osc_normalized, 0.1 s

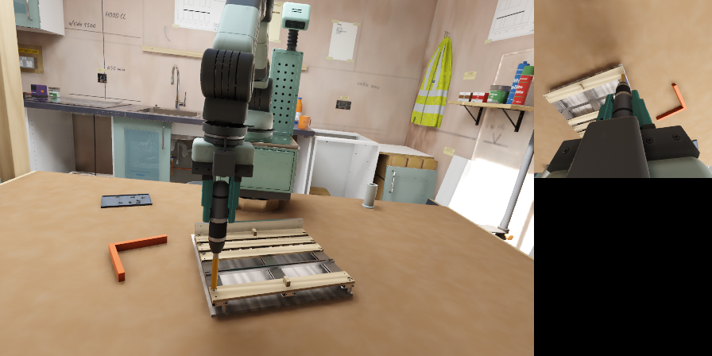R 570 -78 950, 0 0 -100, 13 -99 0, 31. Camera 1062 -43 1160, -96 8 -27, 5 99 11

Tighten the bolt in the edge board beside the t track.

[0.000, 0.000, 0.000, 0.000, 0.000, 0.000, 1.00]
